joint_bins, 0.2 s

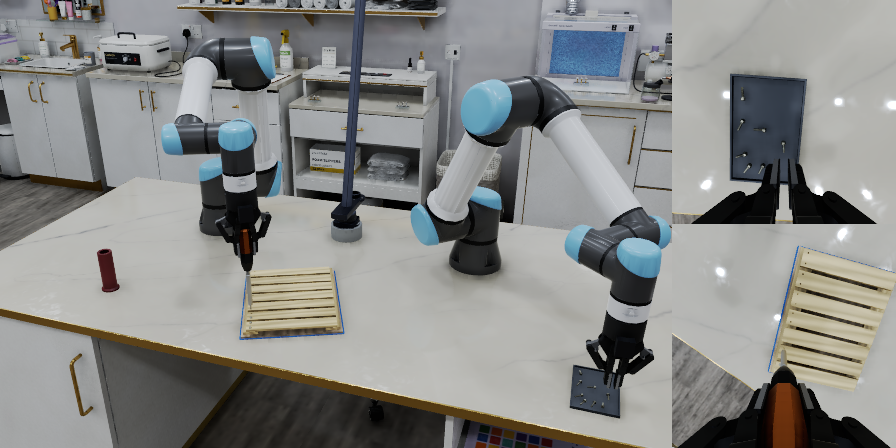R joints 23 16 92 109 89 -15, 551 -62 212, 1 2 -100, -62 78 0, 31. L joints -47 29 96 125 90 -43, 589 783 64, 0 -2 -100, -6 100 -2, 8. Camera 1807 642 905, -85 -32 -41, -34 94 -2

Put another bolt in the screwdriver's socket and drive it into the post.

128 128 128 128 128 128 64 128 129 129 131 128 127 27
